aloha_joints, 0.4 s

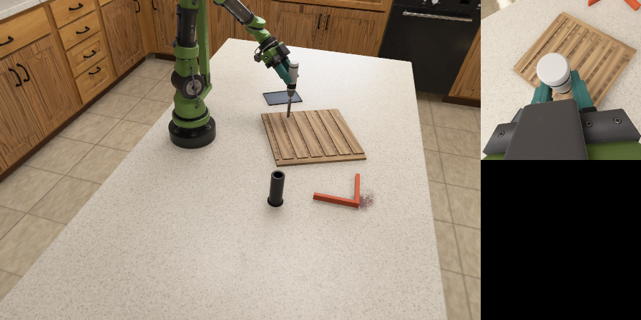R joints -51 2 6 130 -79 63 100, 311 187 188, 69 -24 -68, -33 -94 0, 33. Camera 465 -930 772, -22 72 -66, 95 30 1
[-0.884, 0.038, 0.098, 2.271, -1.375, 1.092, 1.754, 0.35]

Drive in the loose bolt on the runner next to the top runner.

[-0.885, 0.043, 0.099, 2.279, -1.384, 1.089, 1.771, 0.25]
